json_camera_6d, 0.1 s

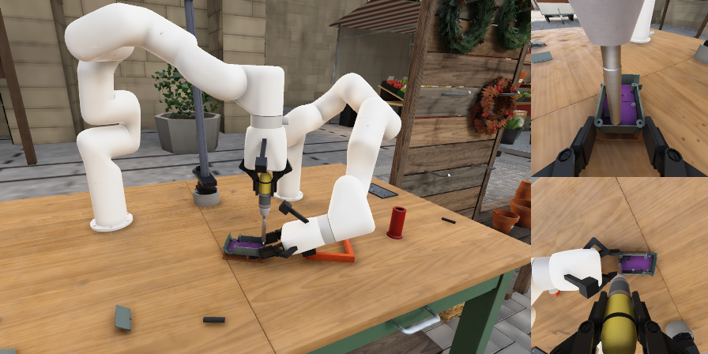R -1 21 742, -2 94 34, -99 -6 9, 31. L 8 186 803, -93 30 22, 11 -33 94, 61. Camera 480, 3 -94 -33
{"right": {"position": [-0.001, 0.021, 0.742], "rotation": [-0.108, 0.334, -0.936, -0.994, -0.056, 0.095], "gripper": 0.031}, "left": {"position": [0.008, 0.186, 0.803], "rotation": [-0.356, -0.894, -0.272, 0.112, -0.329, 0.937], "gripper": 0.061}}

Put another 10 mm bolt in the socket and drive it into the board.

{"right": {"position": [0.000, 0.022, 0.741], "rotation": [-0.108, 0.334, -0.936, -0.994, -0.054, 0.095], "gripper": 0.000}, "left": {"position": [0.008, 0.186, 0.803], "rotation": [-0.354, -0.895, -0.272, 0.113, -0.329, 0.938], "gripper": 0.052}}
